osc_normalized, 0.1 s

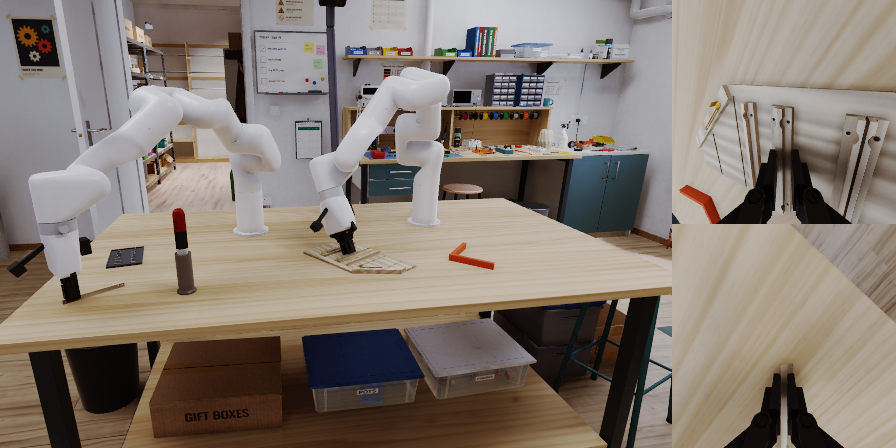R 535 -747 791, 0 0 -100, -81 -59 0, 6. L 369 -36 800, 36 24 -90, -75 -50 -43, 14. Camera 1562 -283 1245, -94 17 -30, 17 98 0

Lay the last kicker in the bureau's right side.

[0.000, 0.000, 0.028, 0.000, 0.000, 0.000, 1.00, -0.004, -0.003, 0.012, 0.000, 0.000, 0.000, 0.69]
